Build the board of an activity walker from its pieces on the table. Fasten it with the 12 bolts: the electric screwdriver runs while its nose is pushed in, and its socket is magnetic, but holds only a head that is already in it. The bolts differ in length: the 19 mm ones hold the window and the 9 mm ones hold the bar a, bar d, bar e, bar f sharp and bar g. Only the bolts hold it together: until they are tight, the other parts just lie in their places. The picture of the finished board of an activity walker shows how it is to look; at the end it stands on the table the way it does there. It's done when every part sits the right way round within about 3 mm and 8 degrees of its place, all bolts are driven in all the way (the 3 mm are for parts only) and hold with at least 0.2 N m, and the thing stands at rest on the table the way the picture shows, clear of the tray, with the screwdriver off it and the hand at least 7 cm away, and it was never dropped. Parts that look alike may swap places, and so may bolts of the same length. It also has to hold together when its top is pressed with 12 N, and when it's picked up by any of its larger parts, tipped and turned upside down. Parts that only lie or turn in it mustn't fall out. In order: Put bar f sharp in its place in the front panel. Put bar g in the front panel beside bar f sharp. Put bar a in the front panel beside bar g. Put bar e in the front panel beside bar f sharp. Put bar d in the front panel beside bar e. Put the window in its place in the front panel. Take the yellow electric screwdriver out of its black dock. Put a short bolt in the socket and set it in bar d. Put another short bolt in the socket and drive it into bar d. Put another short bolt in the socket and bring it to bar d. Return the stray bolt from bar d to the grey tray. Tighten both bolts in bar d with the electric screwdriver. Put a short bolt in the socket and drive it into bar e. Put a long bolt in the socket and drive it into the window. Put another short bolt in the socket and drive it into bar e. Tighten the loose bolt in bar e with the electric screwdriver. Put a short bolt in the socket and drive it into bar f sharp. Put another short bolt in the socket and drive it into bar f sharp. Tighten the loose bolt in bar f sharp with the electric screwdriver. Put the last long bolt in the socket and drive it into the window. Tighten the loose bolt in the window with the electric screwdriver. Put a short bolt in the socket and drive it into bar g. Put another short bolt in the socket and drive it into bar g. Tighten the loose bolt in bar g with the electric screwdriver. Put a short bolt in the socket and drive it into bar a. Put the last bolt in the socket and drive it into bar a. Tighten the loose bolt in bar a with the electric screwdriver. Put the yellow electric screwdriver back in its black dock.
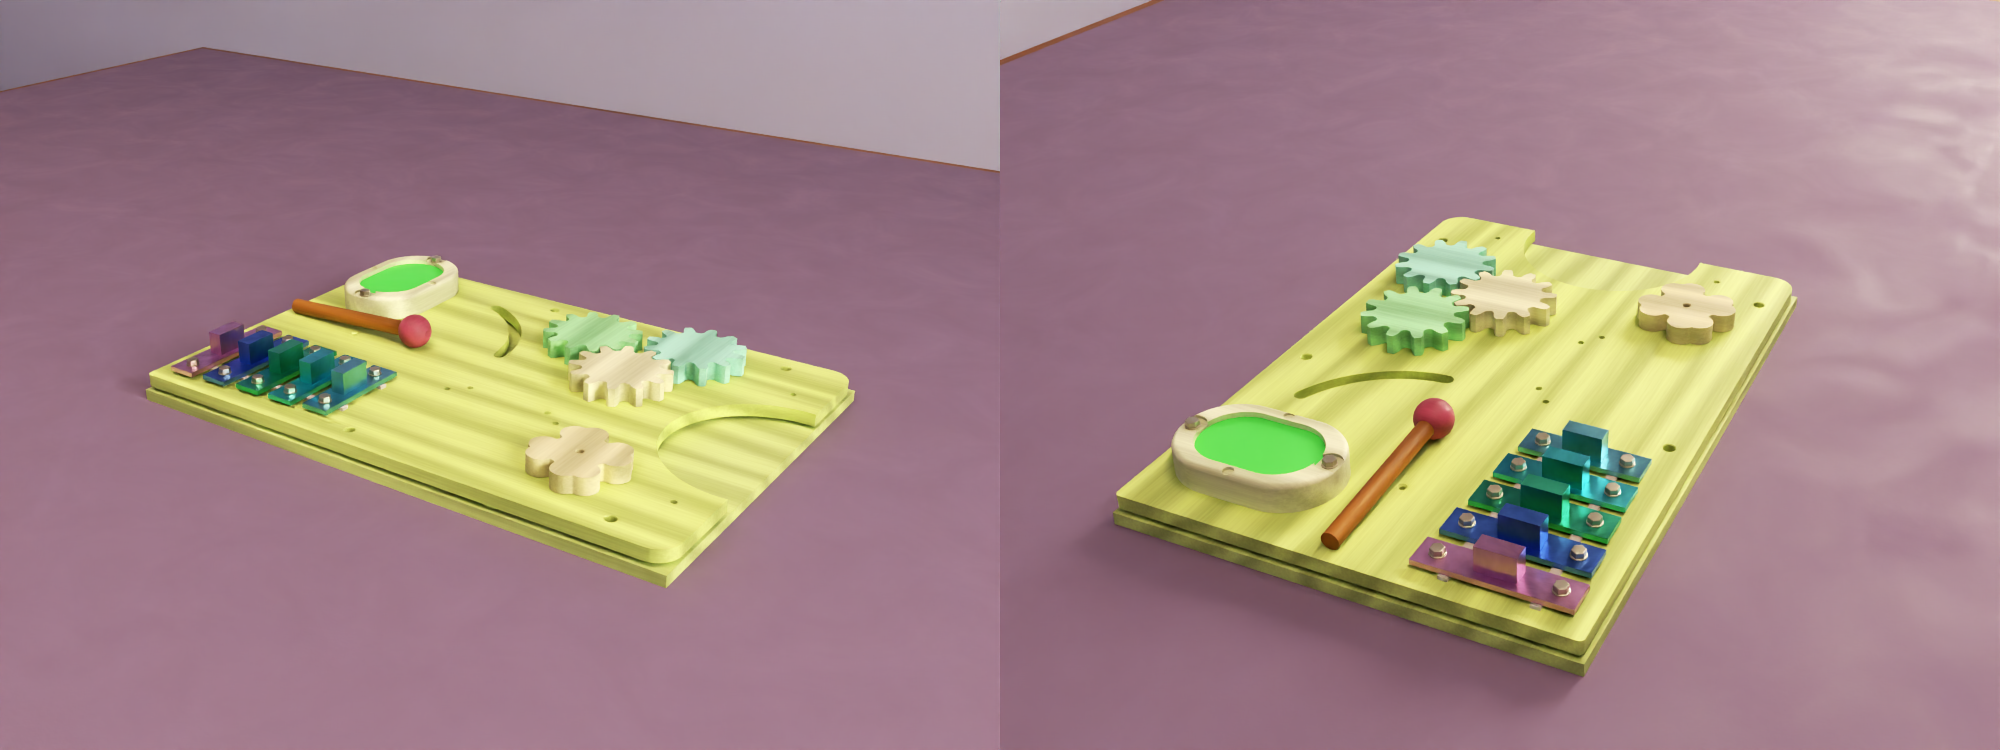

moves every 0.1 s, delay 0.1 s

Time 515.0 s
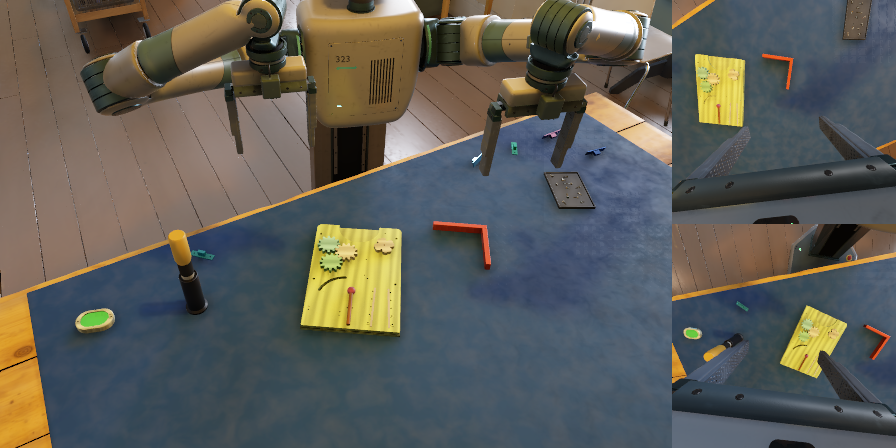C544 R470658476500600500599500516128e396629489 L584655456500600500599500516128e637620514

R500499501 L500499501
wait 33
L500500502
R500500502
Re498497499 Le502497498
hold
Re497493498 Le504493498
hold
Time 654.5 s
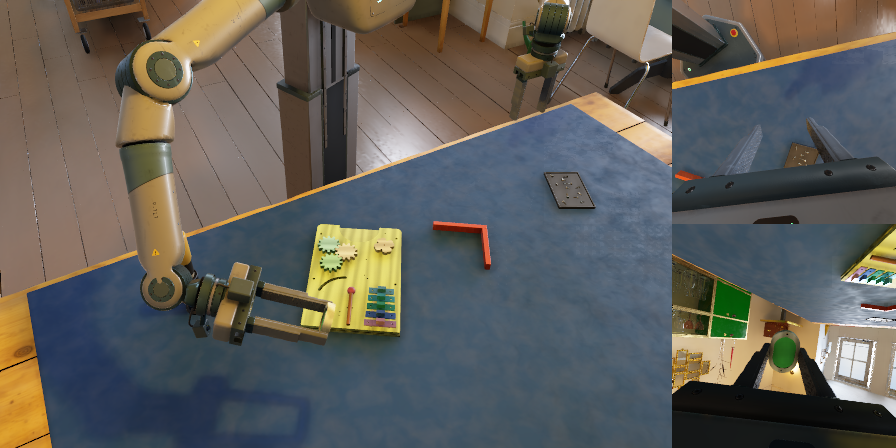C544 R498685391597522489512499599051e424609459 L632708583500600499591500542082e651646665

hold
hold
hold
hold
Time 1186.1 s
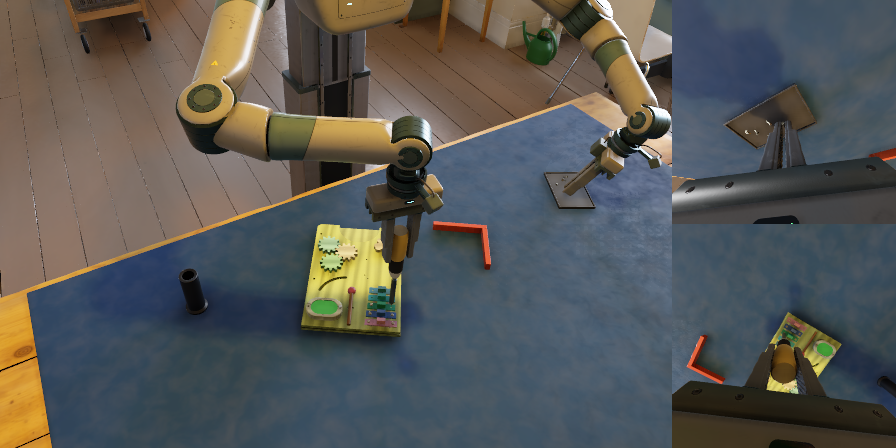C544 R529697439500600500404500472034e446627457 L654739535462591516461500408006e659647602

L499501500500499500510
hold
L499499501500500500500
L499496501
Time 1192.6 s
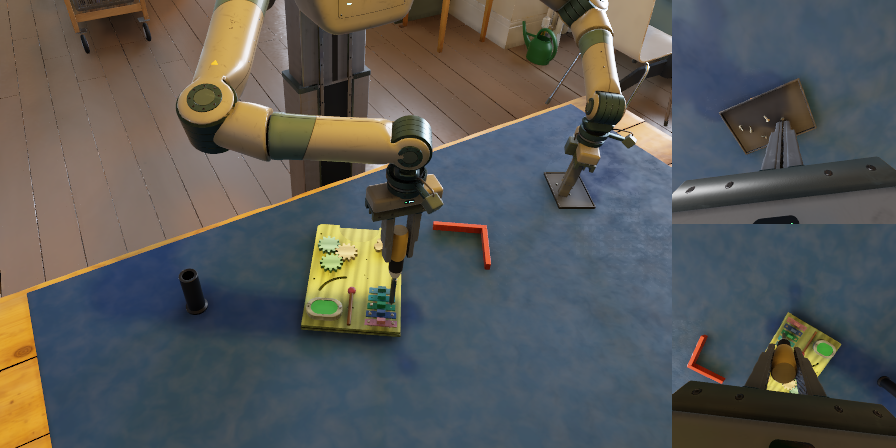C544 R529697439500600500404500472034e446627457 L652741536491600502475499403001e660645615

hold
hold
hold
hold
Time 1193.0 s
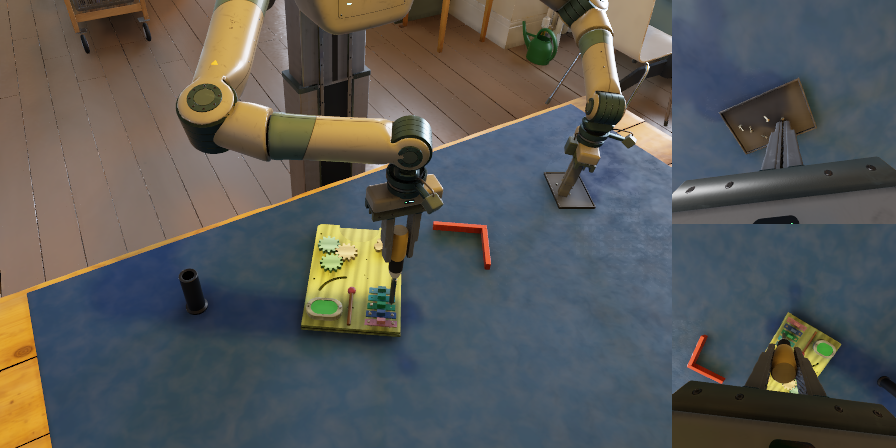C544 R529697439500600500404500472034e446627457 L652741536491600502475500403001e660645615

hold
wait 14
R500499499
R500500498
R500501498
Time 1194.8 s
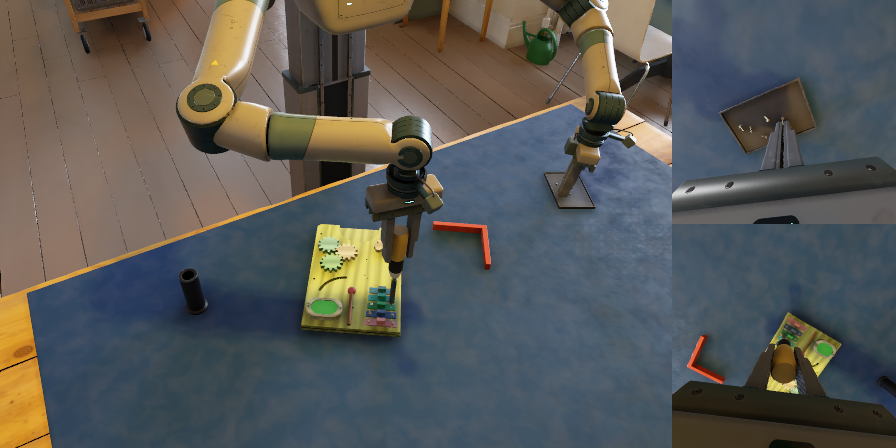C544 R529697439500600500404500472034e446627457 L652741536491600502475500403002e660645615

R499501499
R499501501
R499501501
R499500502
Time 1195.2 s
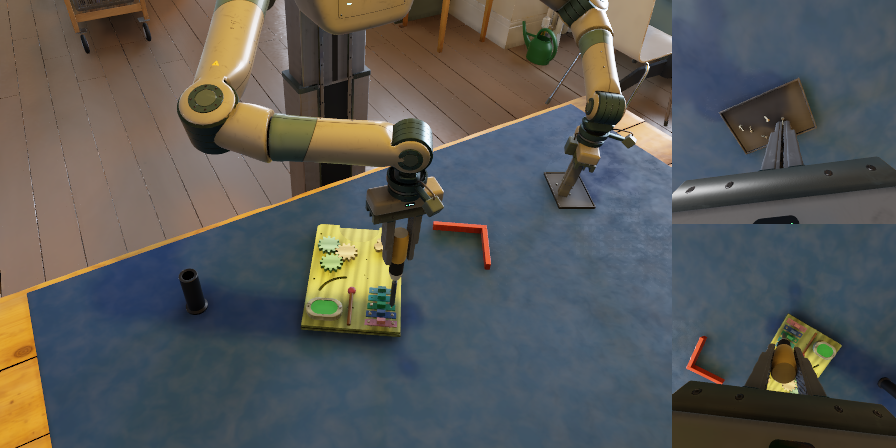C544 R529698438500600500404500472034e446627457 L652741536491600502475500403002e660645615

hold
hold
R498498501
R499498500
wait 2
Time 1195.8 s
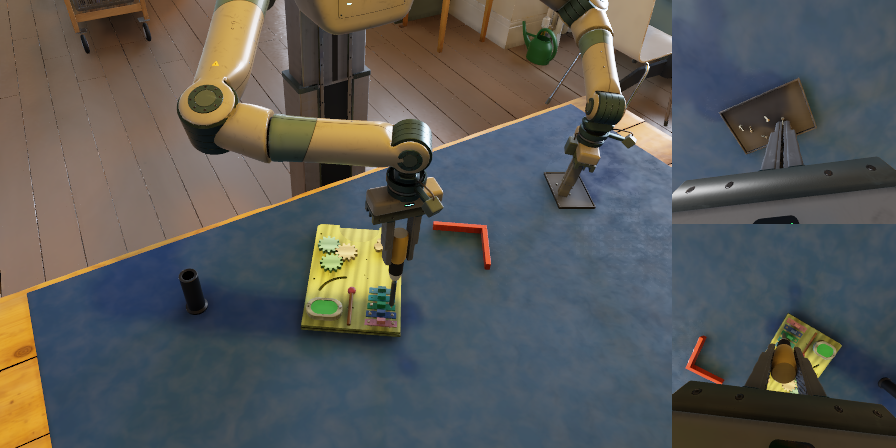C544 R529698439500600500404500472034e446627457 L652741536491600502475500403002e660645615

R499498501
hold
R499498500
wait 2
R499498501
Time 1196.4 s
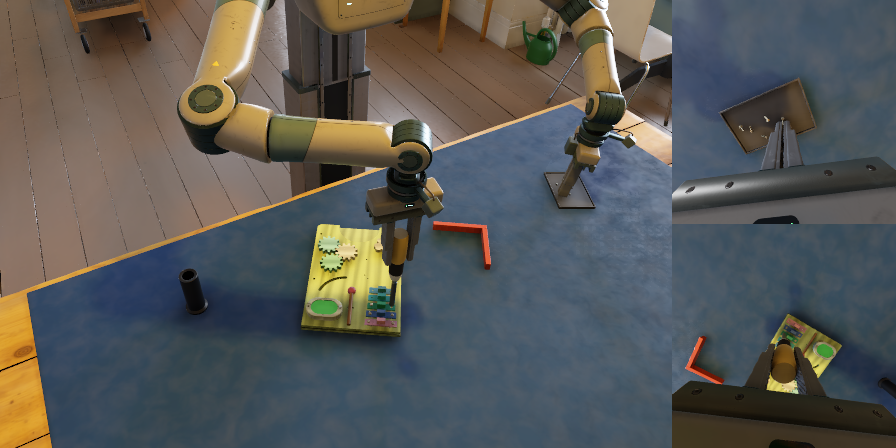C544 R529698438500600500404500472034e446627457 L652741536491600502475500403002e660645615

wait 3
R499499502
hold
hold
R499499500
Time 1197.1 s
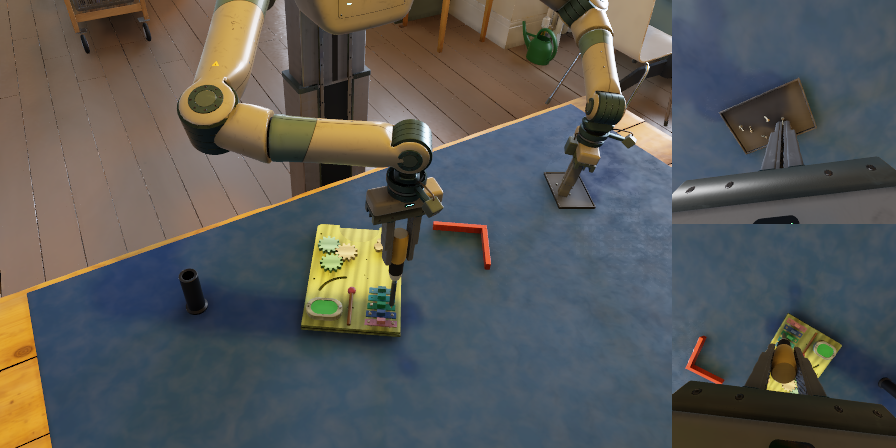C544 R529698439500600500404500472034e446627457 L652741536491600502475500403002e660645615

hold
R500499500
R500498501
hold
R499498501
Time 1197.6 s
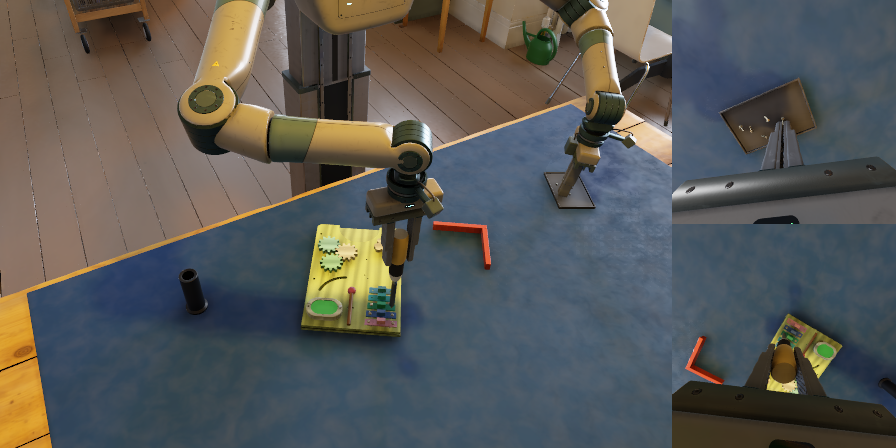C544 R529698438500600500404500472034e446627457 L652741536491600502475500403002e660645615

R499499501
R499500501
hold
R499500501
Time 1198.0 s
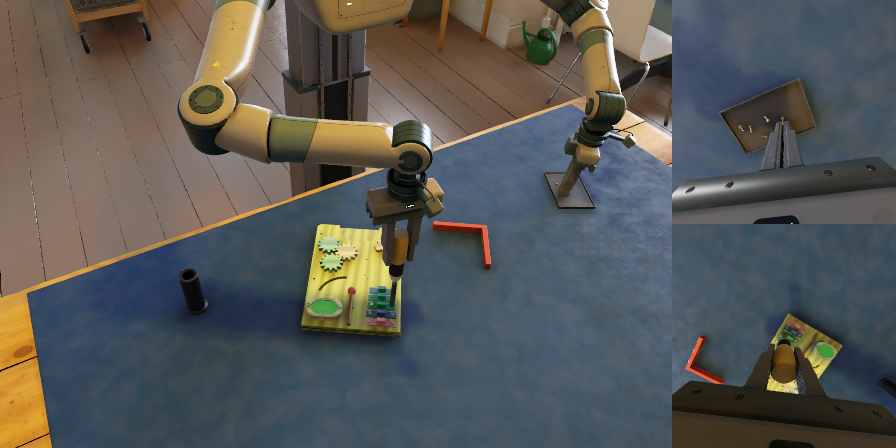C544 R529699438500600500404500472034e446627457 L652741536491600502475500403002e660645615

hold
R498499501
hold
R499499501
hold
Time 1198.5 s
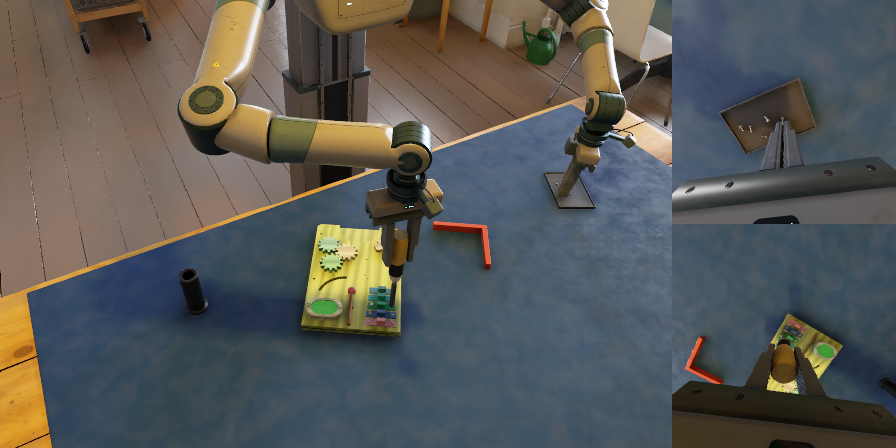C544 R529699439500600500404500472034e446628458 L652741536491600502475500403002e660645615

hold
R499499501
R499499501
R499500501
hold
hold
R499500501
hold
R499498501
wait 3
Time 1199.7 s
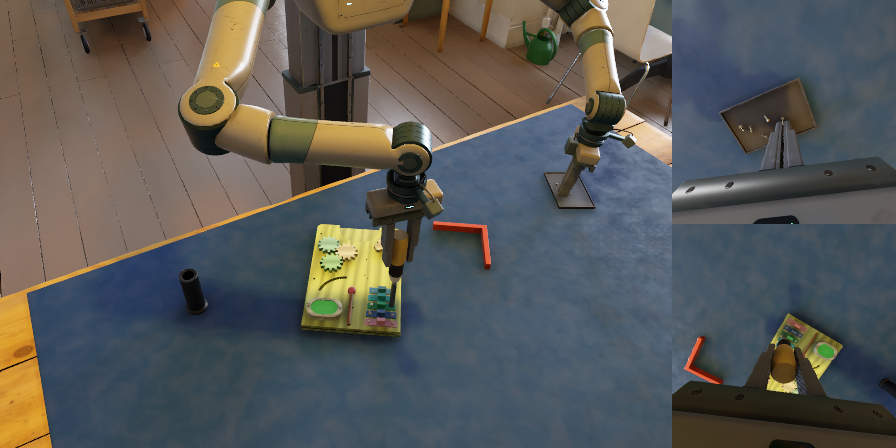C544 R529699439500600500404500472034e446628458 L652741536491600502475500403002e660645615

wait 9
R499499500
R499502500
R499505500
R499507501
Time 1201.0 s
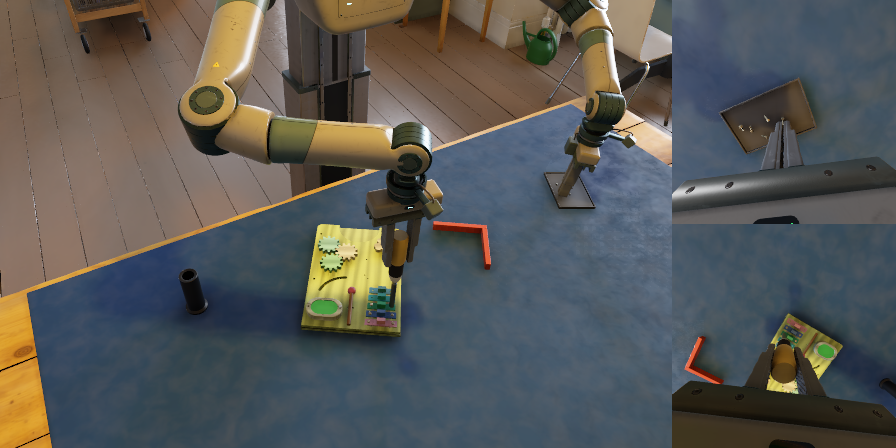C544 R529699438500600500404500472034e446628458 L652741536491600502475500403002e660645615

hold
R499504500
hold
R499504500
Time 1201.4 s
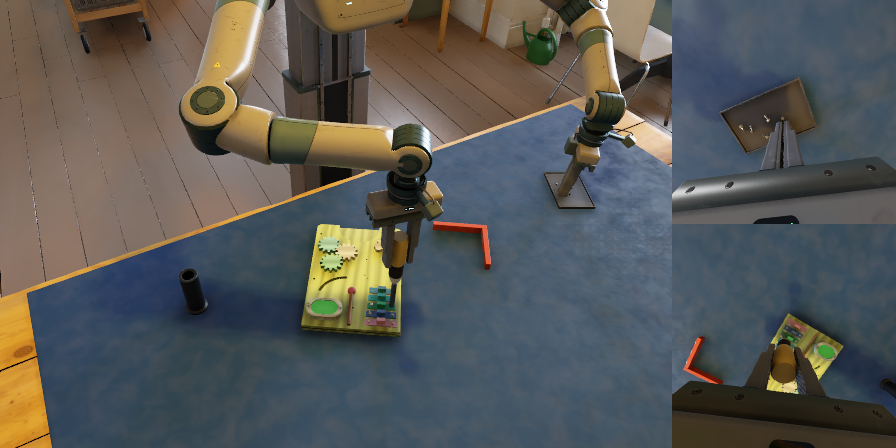C544 R529700439500600500404500472034e446628458 L652741536491600502475499403002e660645615

R499504501
hold
R499504501
hold
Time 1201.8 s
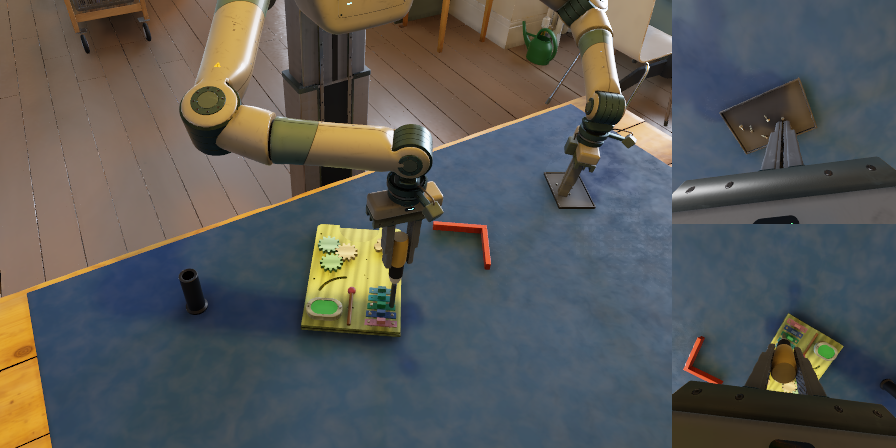C544 R529700439499600500404499472034e447628458 L652741536491600502475500403002e660645615

R499504500
R499505501
hold
R499504501
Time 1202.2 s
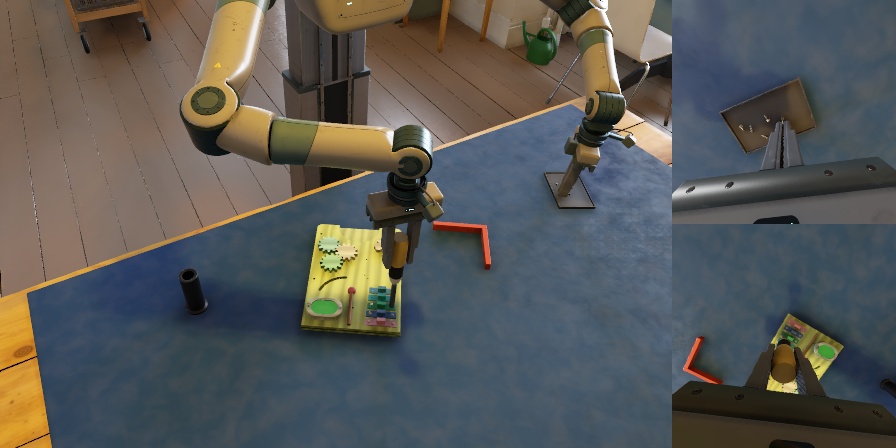C544 R529701438499600500404499472034e447628458 L652741536491600502475499403002e660645615

hold
hold
R499504500
hold
